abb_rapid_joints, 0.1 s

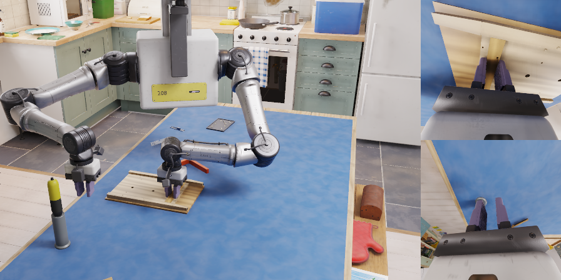R joints 69 62 -80 111 -102 85 -117, 470 -330 149, 0 0 -100, 26 97 0, 21. L joints 50 11 -88 110 50 -97 70, 320 -51 30, 0 0 -100, -43 -90 0, 20. Torso joints 485. Base. Camera 1749 -116 877, -90 13 -41, 14 99 0
T_ROB_R: MoveAbsJ [68.6,61.9,-79.6,110.6,-102.4,85.5,-116.8], vmax, fine, tool0;
T_ROB_R: g_MoveTo 20.9;
T_ROB_L: MoveAbsJ [49.7,11.1,-88.0,109.8,50.3,-97.3,69.9], vmax, fine, tool0;
T_ROB_L: g_MoveTo 19.7;
Set_torso [485.3];
Set_base [0.0,0.0,0.0];

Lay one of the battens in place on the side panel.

T_ROB_L: MoveAbsJ [49.6,11.1,-88.1,109.5,50.1,-97.0,69.8], vmax, fine, tool0;
T_ROB_L: g_MoveTo 0.3;
Set_base [-0.2,0.1,0.0];
